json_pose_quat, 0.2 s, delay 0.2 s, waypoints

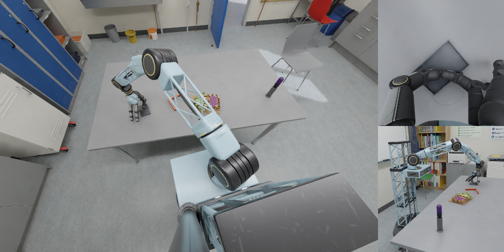R 717 386 9, -21 -23 -95, -81 58 4, 0, tips 0 -13 158, 30 120 161, 0 10 160, -30 120 161. Base. Camera 3 186 875, 47 -13 -88, -26 -96 0
{"arm": {"position": [0.717, 0.386, 0.009], "rotation": [0.147, 0.455, -0.877, 0.053], "gripper": 0.000, "thumb": [0.000, -0.013, 0.158], "index": [0.030, 0.120, 0.161], "middle": [0.000, 0.010, 0.160], "ring": [-0.030, 0.120, 0.161]}, "base": [0.000, 0.000, 0.000]}

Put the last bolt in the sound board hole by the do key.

{"arm": {"position": [0.717, 0.386, 0.011], "rotation": [0.147, 0.453, -0.878, 0.052], "thumb": [0.000, -0.010, 0.158], "index": [0.030, 0.111, 0.168], "middle": [0.000, 0.006, 0.159], "ring": [-0.030, 0.110, 0.168]}}
